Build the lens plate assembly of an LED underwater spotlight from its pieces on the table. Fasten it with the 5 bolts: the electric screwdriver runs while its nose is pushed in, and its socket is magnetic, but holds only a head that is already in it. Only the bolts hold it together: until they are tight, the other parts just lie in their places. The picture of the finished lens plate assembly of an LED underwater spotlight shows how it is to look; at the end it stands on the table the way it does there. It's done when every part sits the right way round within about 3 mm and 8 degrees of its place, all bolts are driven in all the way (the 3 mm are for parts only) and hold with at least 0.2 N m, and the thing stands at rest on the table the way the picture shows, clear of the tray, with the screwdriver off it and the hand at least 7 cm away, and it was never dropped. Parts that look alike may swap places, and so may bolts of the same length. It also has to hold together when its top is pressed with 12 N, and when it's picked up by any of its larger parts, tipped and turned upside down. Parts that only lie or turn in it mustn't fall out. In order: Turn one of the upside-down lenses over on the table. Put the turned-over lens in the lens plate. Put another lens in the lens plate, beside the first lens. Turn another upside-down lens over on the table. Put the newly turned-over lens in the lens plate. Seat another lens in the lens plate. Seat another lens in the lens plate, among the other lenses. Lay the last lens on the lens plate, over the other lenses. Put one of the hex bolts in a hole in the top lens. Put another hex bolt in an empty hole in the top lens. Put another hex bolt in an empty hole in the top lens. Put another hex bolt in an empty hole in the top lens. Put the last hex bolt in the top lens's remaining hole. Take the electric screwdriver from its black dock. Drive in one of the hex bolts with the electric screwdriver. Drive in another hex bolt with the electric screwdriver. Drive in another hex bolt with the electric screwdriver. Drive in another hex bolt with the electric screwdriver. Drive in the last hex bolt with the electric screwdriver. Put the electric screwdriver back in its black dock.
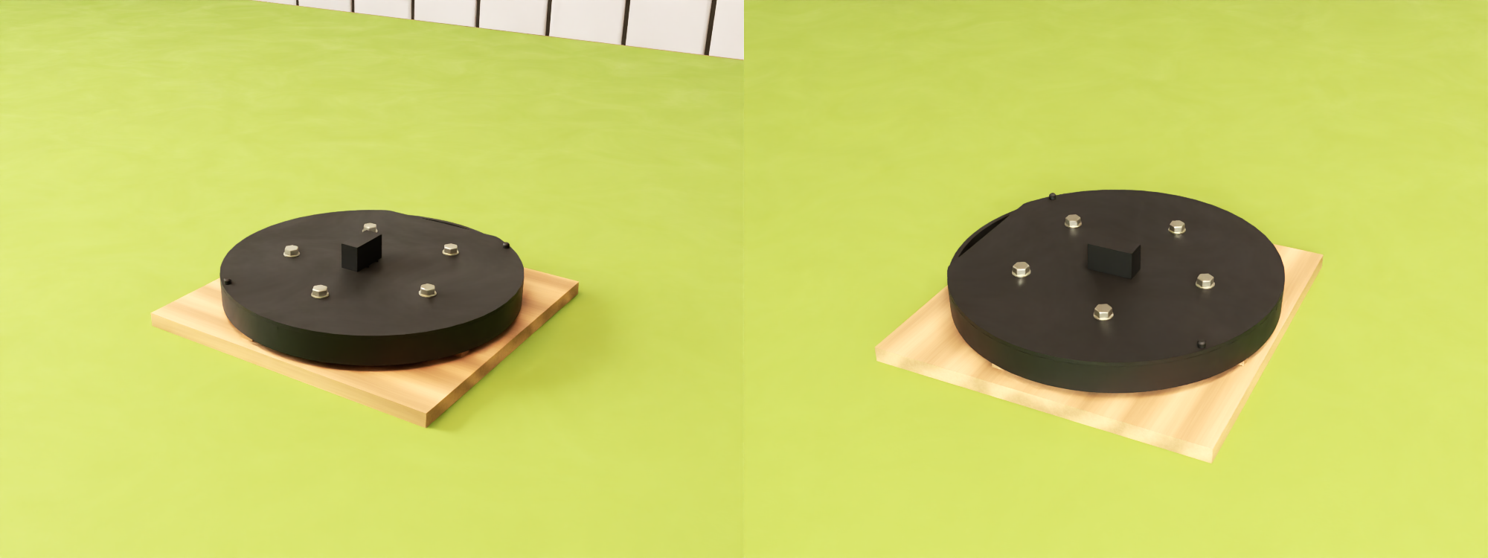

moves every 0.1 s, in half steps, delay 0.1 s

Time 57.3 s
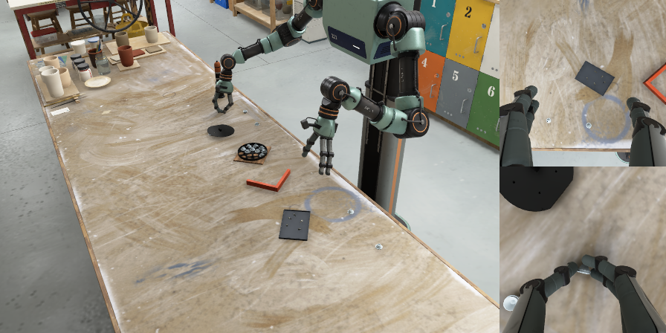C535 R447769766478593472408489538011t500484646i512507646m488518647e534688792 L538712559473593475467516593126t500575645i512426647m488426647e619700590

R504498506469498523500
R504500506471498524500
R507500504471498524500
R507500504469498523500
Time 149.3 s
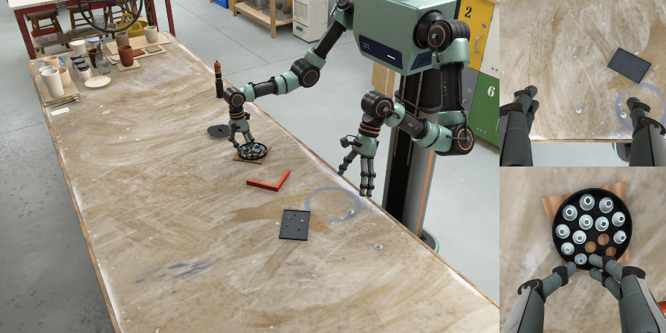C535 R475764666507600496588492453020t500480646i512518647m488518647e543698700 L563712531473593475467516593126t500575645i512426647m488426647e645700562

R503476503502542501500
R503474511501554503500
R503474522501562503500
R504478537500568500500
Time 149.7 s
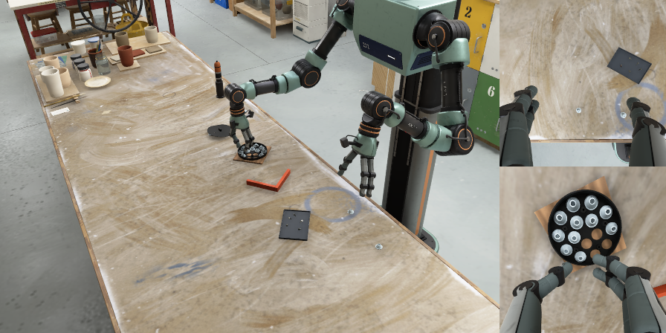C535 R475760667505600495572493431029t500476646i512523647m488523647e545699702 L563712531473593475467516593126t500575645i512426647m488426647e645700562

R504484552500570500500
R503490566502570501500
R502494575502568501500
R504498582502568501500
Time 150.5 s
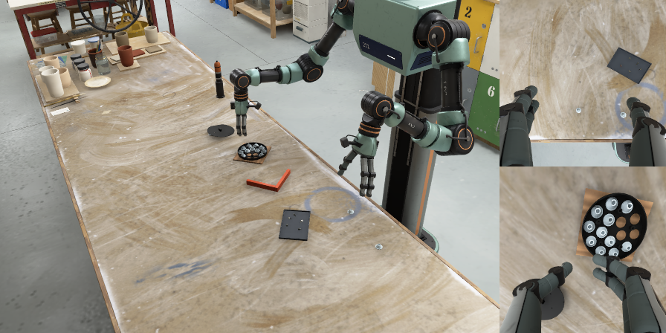C535 R476756693499600495482495402029t500476646i512523647m488523647e550702726 L563712531473593475467516593126t500575645i512426647m488426647e645700562

R504502582503570499500
R502500581503570499500
R502498581503570499500
R504498583500568500500
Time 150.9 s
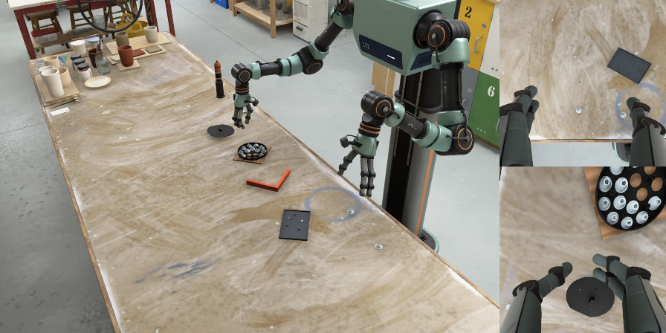C535 R476757710498600498437497422029t500476646i512523647m488523647e552699740 L563712531473593475467516593126t500575645i512426647m488426647e645700562

R506498584500568500500
R505496586501570498500
R502496581501570498500
R503498579501568498500
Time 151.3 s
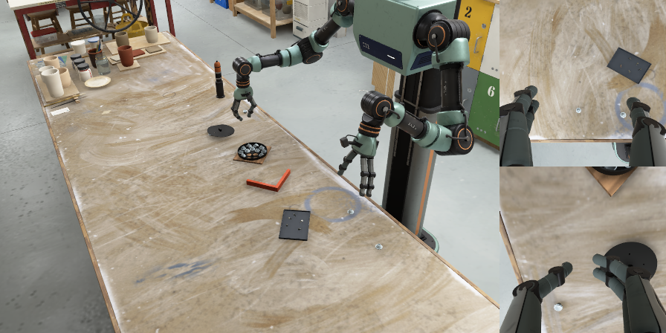C535 R477757727498600499408498461029t500476646i512523647m488523647e553693753 L563712531473593475467516593126t500575645i512426647m488426647e645700562

R504498577501568498500
R505498580501568498500
R504500577501566498500
R505500573500562500500
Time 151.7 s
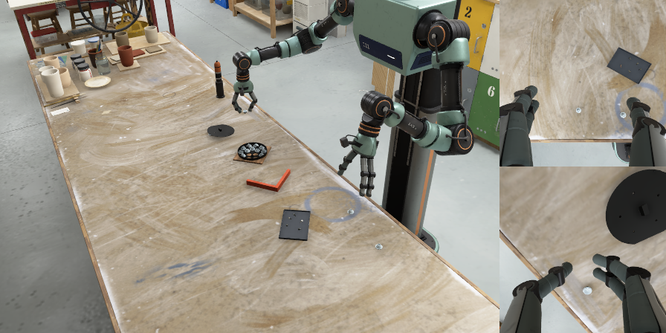C535 R477757743499600500400499509029t500476646i512523647m488523647e554686763 L563712531473593475467516593126t500575645i512426647m488426647e644700562

R506500559500552500500
R505498542500536500500
R503496528500524500500
R502496513500512500500
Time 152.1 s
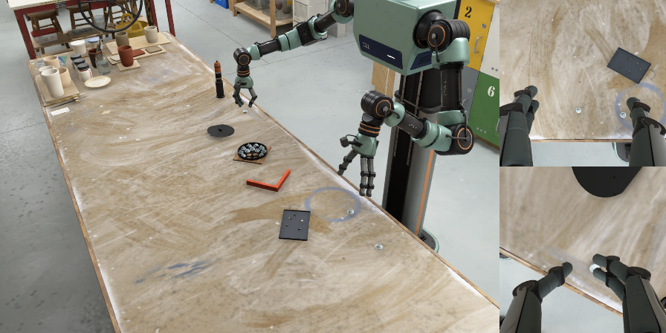C535 R478757756500600500411500545029t500476646i512523647m488523647e554680769 L563712531473593474467516593126t500575645i512426647m488426647e644700562

hold
hold
hold
hold
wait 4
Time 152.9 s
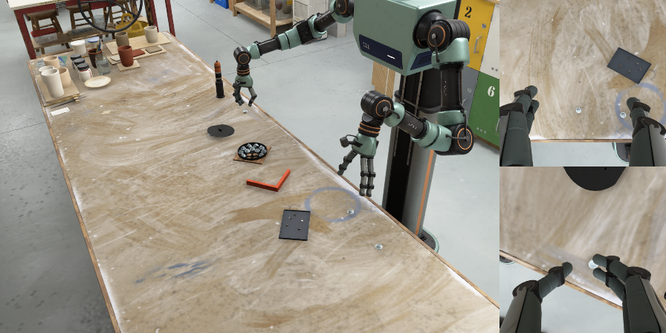C535 R478757758500600500413500550029t500476646i512523647m488523647e554679769 L563712531473593474467516593126t500575645i512426647m488426647e644700562

B495493500
B488482499
B482474499
B483475499
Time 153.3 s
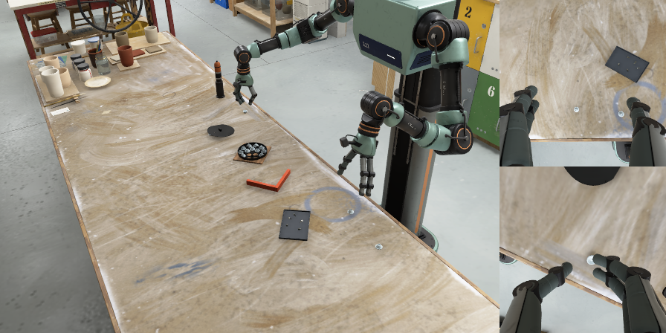C535 R478757762500600501413500550029t500476646i512523647m488523647e555679773 L564713535473593475467515593126t500575645i512426647m488426647e645700566

B489485500
hold
hold
hold
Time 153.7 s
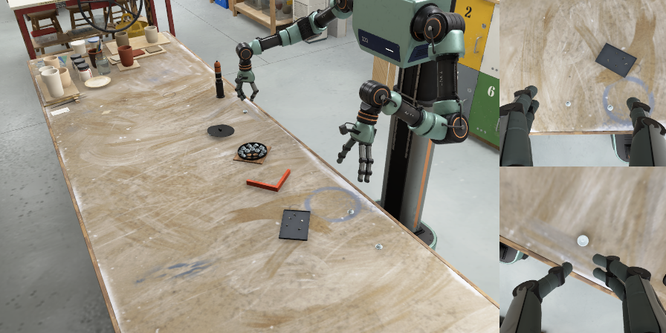C535 R480758771500600499413501550029t500476646i512523647m488523647e556679782 L565711545473593474467516593126t500575645i512426647m488426647e646700575

hold
hold
hold
hold
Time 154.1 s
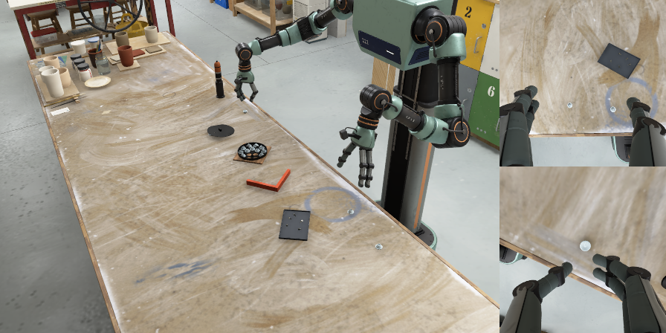C535 R479757770500600500413500550029t500476646i512523647m488523647e556679781 L565712543473593475467516593126t500575645i512426647m488426647e646700574

hold
hold
hold
hold
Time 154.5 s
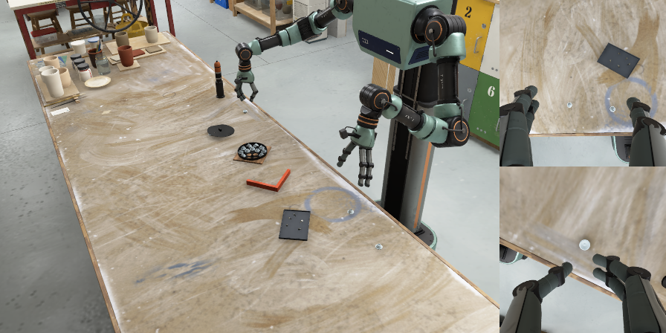C535 R479757770500600500413500550029t500476646i512523647m488523647e556679781 L565712543473593475467516593126t500575645i512426647m488426647e646700574

hold
hold
hold
hold
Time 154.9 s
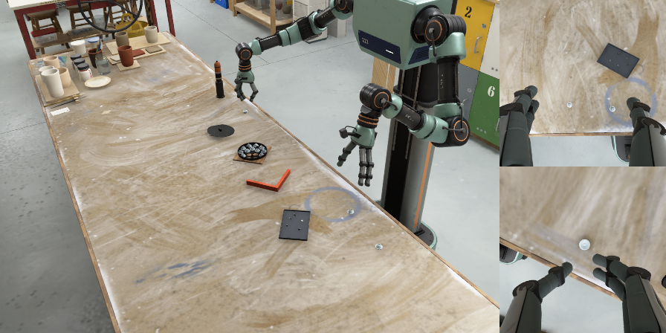C535 R479757770500600500413500550029t500476646i512523647m488523647e556679781 L565712543473593474467516593126t500575645i512426647m488426647e646700574

hold
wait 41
R502498501
R495506503
R486514504
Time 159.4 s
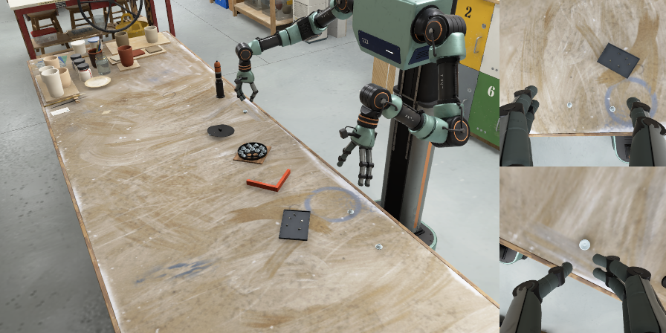C535 R479757770500600500413500550029t500476646i512523647m488523647e556679781 L565712543473593475467516593126t500575645i512426647m488426647e646700574

R473526504
R466536506
R473534504
R487526502
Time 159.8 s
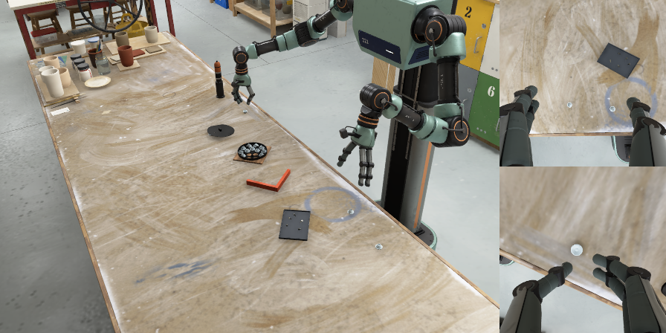C535 R474763771501600500413501550029t500476646i512523647m488523647e551684773 L565712543473593475467516593126t500575645i512426647m488426647e646700574

R497516501
R501510503
R502506501
R502506501
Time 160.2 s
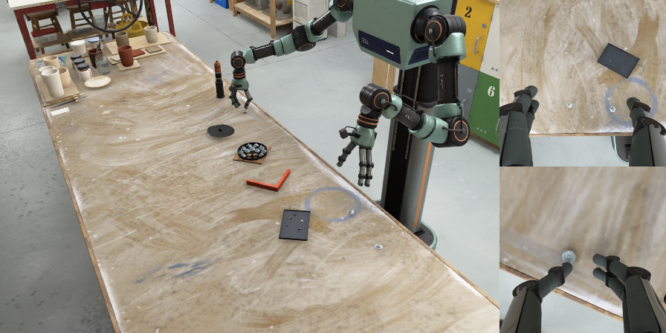C535 R472767771501600500413501550029t500476646i512523647m488523647e548686768 L565712543473593475467516593126t500575645i512426647m488426647e646700574

R502506501
R502506501
R503504503
R505502504
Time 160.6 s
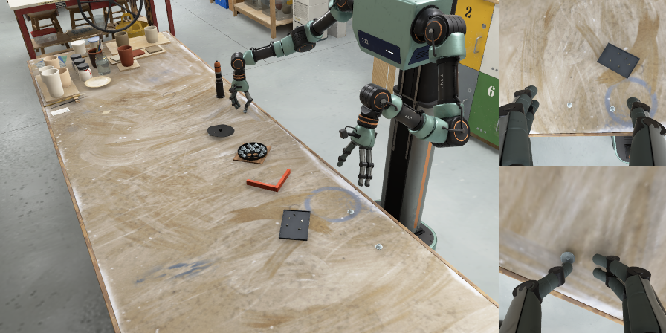C535 R472769771501600500413500550029t500476646i512523647m488523647e548686767 L565712543473593475467516593126t500575645i512426647m488426647e646700574

R507502504
R507504504
R505504504
R505502504
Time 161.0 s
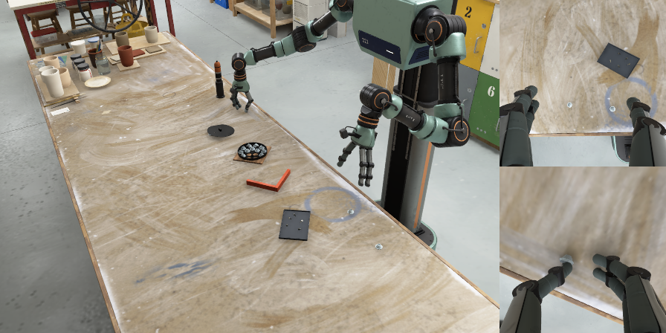C535 R473770772501600500413500550029t500476646i512523647m488523647e548686768 L565712543473593475467516593126t500575645i512426647m488426647e646700574

R505500504
R505498504
R507496504
R507492504
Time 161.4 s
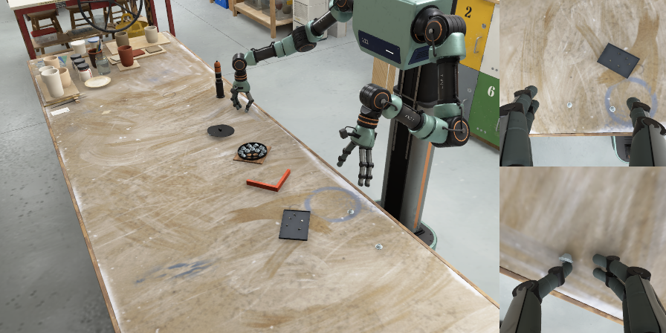C535 R474771773500600500413500550029t500476646i512523647m488523647e549686768 L565712543473593475467516593126t500575645i512426647m488426647e646700574

R507488504
R506484502
R504478501
R505476497
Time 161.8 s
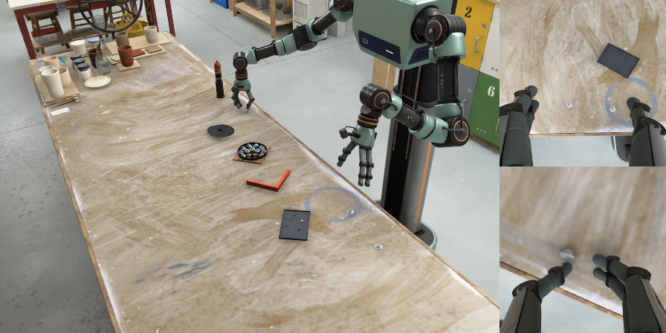C535 R474769774500600500413500550029t500476646i512523647m488523647e550686770 L565712543473593475467516593126t500575645i512426647m488426647e646700574

R519480481
R533486465
R529490470
hold
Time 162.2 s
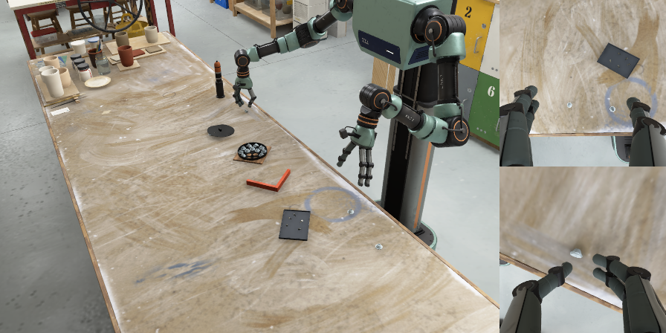C535 R478765770500600500413500550029t500476646i512523647m488523647e554685775 L564712543473593475467516593126t500575645i512426647m488426647e646700574

hold
hold
hold
hold
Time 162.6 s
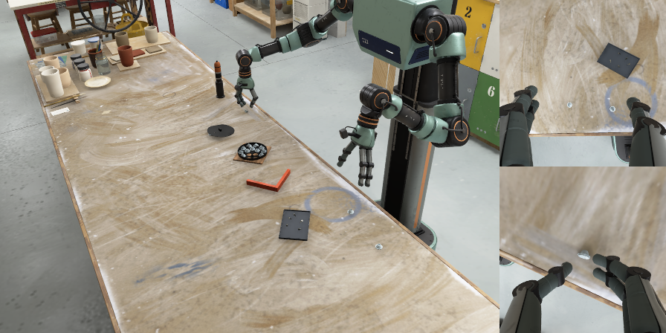C535 R479765769500600500413500550029t500476646i512523647m488523647e555684776 L565712543473593475467516593126t500575645i512426647m488426647e646700574

hold
hold
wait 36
R499500496500502500500
R494502492500508500500
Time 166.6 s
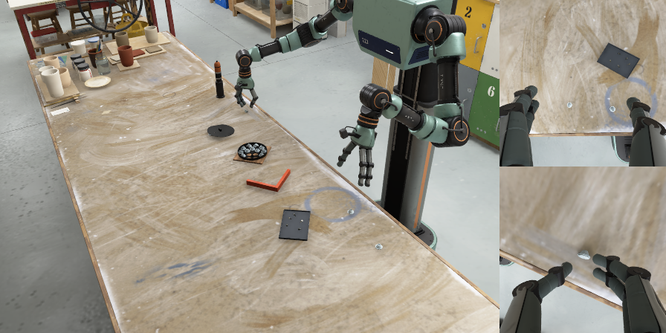C535 R479765769500600500413500550029t500476646i512523647m488523647e555684776 L565712543473593475467516593126t500575645i512426647m488426647e646700574

R491506489500510500500
R489512488499510502500
R495516490499508502500
R497516495
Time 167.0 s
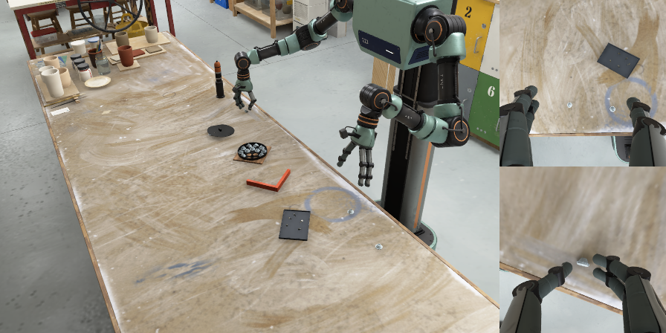C535 R477767766500600500417500555029t500476646i512523647m488523647e553687772 L565712543473593475467516593126t500575645i512426647m488426647e646700574

R501516498
R502512501
R502508501
R503504499
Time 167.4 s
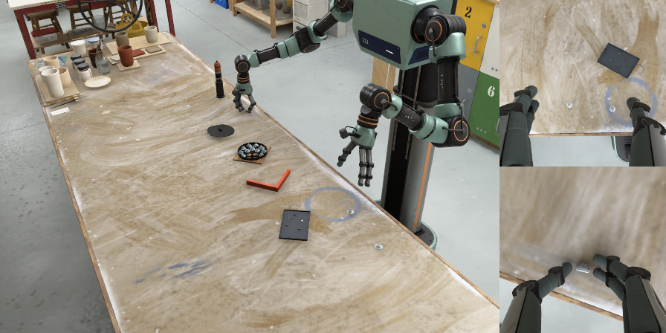C535 R476771766500600500417500556029t500476646i512523647m488523647e553688770 L565712543473593475467516593126t500575645i512426647m488426647e646700574

hold
hold
R502498501
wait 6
Rt500505500i500495500m500494500
hold
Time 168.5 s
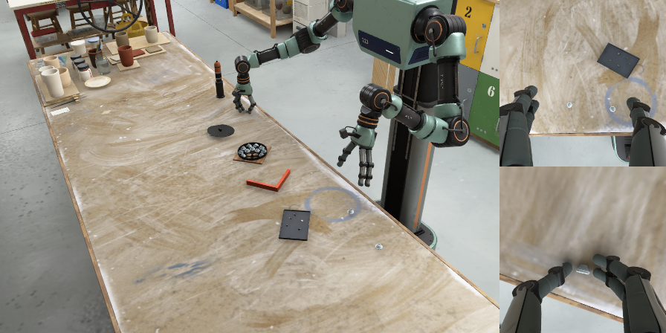C535 R476771766500600500417500556029t500476646i512523647m488523647e553689769 L565712543473593475467516593126t500575645i512426647m488426647e646700574

Rt500505500i500495500m500494500
Rt500505500i500495500m500494500
Rt500505500i500495500m500494500
Rt500501500i500495500m500499500
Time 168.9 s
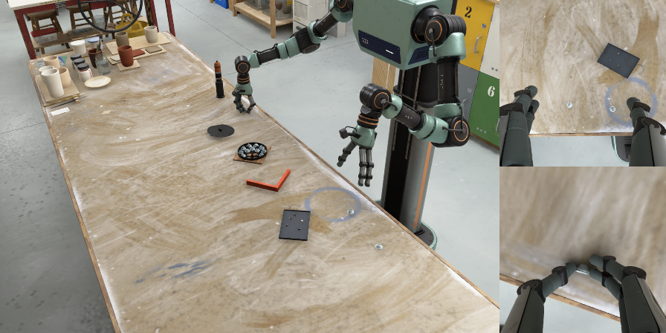C535 R476771766500600500417500556018t500481646i512517647m488517647e553689769 L565712543473593475467516593126t500575645i512426647m488426647e646700574

Rt500499500i500495500m500499499
Ri500495500
Ri500495500
Rt500501499i500495500
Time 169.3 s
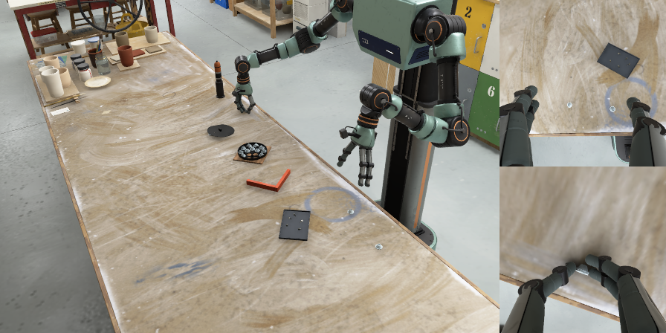C535 R476771766500600500417500556015t500481646i512511647m488516647e553689769 L565712543473593475467516593126t500575645i512426647m488426647e646700574

Ri500495500
Rt500503499i500499499m500498499
Rt500504499m500497499
hold
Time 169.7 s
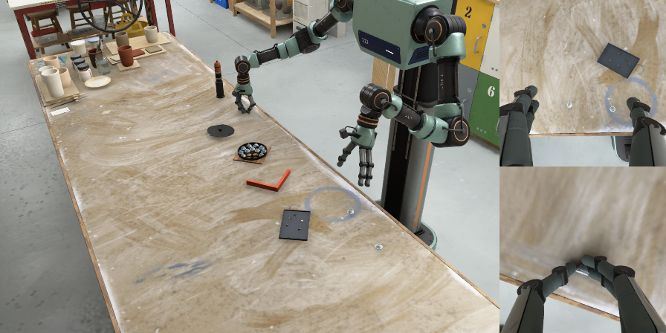C535 R476771766500600500417500556012t500481646i512506647m488516647e553689769 L565712543473593475467516593126t500575645i512426647m488426647e646700574

hold
hold
R502496501499500502500
R504494501497500503500
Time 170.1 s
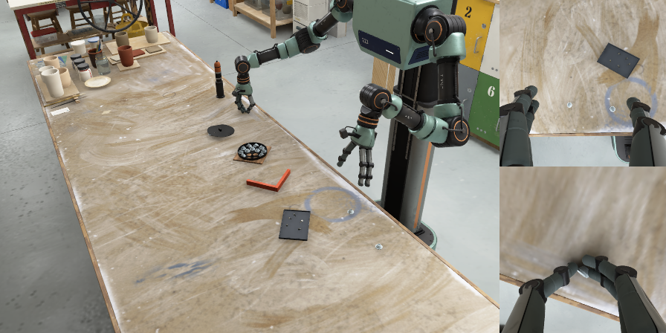C535 R476771766500600500417500556010t500484645i512507646m488515646e553689769 L565712543473593475467516593126t500575645i512426647m488426647e646700574

R504490501493498508500
R506488502489496515500
R507490504482496521500
R507494504479496525500
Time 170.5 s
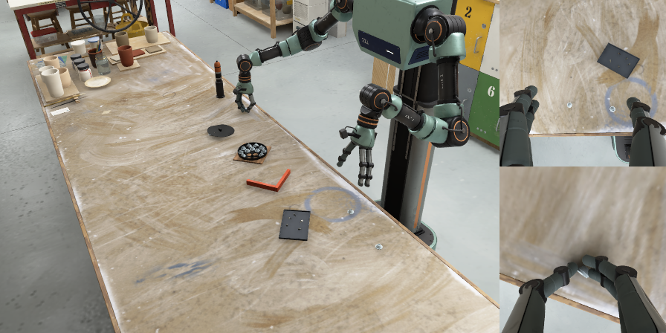C535 R477770766494600495417498555010t500484645i512507646m488515646e556687774 L564712543473593475467516593126t500575645i512426647m488426647e646700574

R505494504476496528500
R506494502476494528500
R505494504476494528500
R505496504473496529500
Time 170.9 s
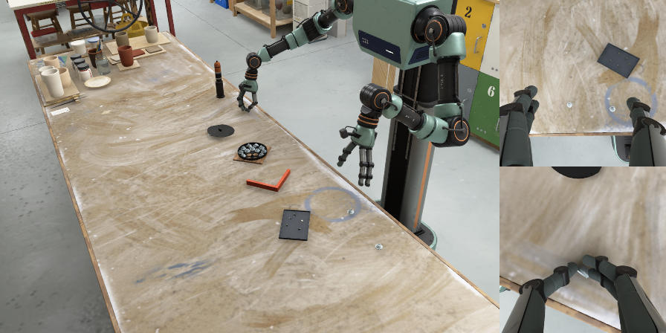C535 R477769766476595479416491553010t500484645i512507646m488515646e563680785 L565712543473593475467516593126t500575645i512426647m488426647e646700574

R507500504473498529500
R507500504474498527500
R507502504474498527500
R505502504476500528500
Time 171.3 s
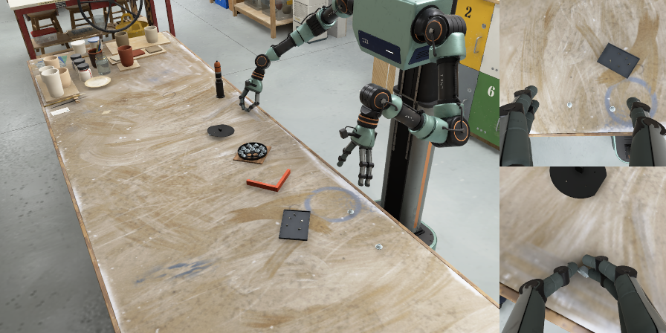C535 R478769767459583462417484554010t500484645i512507646m488515646e568677789 L565712543473593475467516593126t500575645i512426647m488426647e646700574

R507502504476500528500
R506502502475500530500
R504502501473500529500
R506504502476500528500
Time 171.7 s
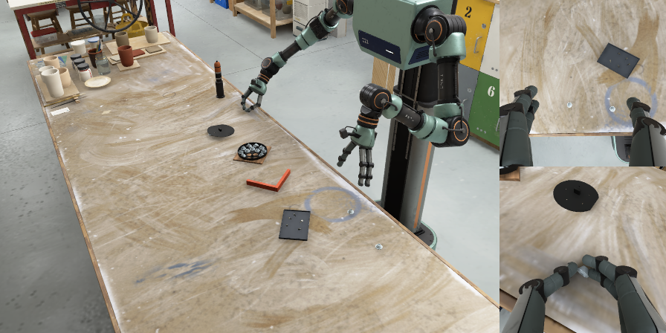C535 R478770768445566449421478557010t500484645i512507646m488515646e572681787 L565712543473593475467516593126t500575645i512426647m488426647e646700574

R504502501480500523500
R503504499486500516500
hold
R503502499499500504500
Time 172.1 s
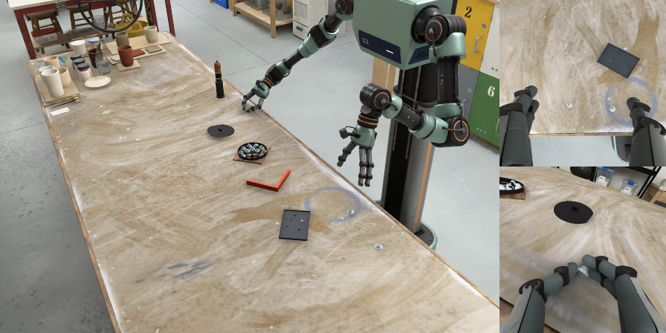C535 R479770768436548441425474561010t500484645i512507646m488515646e571688781 L565712543473593475467516593126t500575645i512426647m488426647e646700574

hold
hold
Rt500501500m500499500
Rt500499500i500501500m500501500
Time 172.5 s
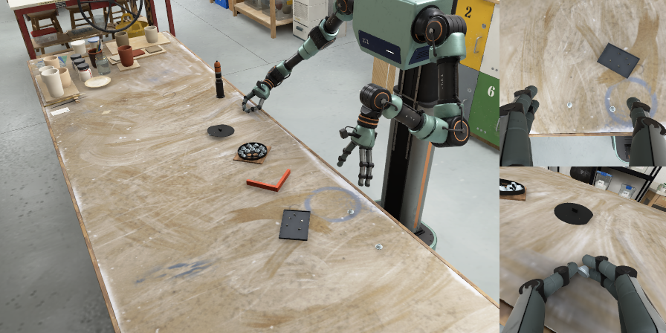C535 R479771768435547440425473561010t500484645i512507646m488515646e571689780 L565712543473593475467516593126t500575645i512426647m488426647e646700574

Rt500498500i500503500m500502500
Rt500496500i500504500m500504500
Rt500495500i500505500m500505500
Rt500494500i500512501m500506500
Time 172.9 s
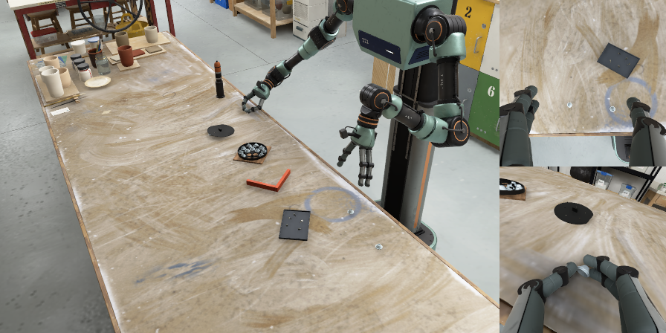C535 R479771768435547440425473561014t500482645i512510646m488517647e571689780 L565712543473593475467516593126t500575645i512426647m488426647e646700574

Ri500511501
Ri500509500
hold
Ri500502500
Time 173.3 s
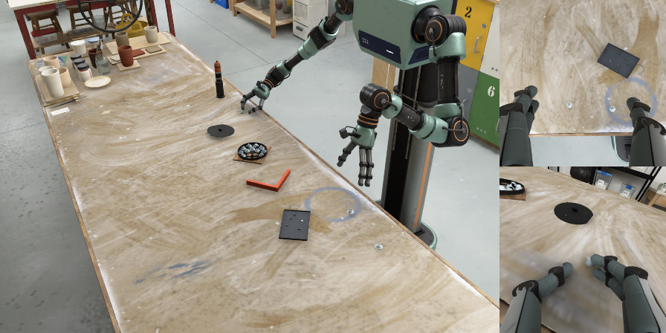C535 R479771768435547440425473561028t500476645i512521647m488522647e571689780 L565712543473593475467516593126t500575645i512426647m488426647e646700574

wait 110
R502496501
R500494500503500497500
R500488500506500494500
R502484501509500491500
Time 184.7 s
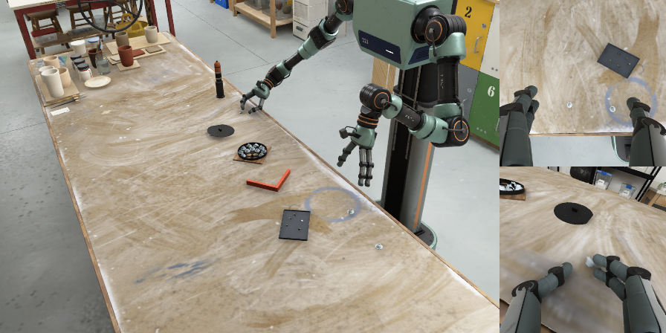C535 R478771768435548441425474561029t500476645i512523646m488523647e571689780 L565712543473593475467516593126t500575645i512426647m488426647e646700574

R503478499514500484500
R503476499518498477500
R501474496524498472500
R501478496527500469500
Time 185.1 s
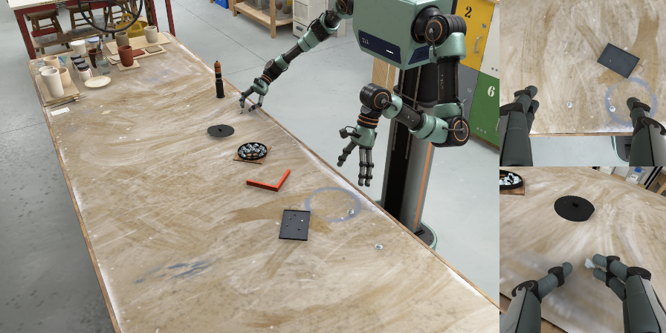C535 R479767768442560446422476558029t500476645i512523646m488523647e573681788 L565712543473593475467516593126t500575645i512426647m488426647e646700574

R499480496528500467500
R499482497530498468500
R498482499532496468500
R497484501531488470500
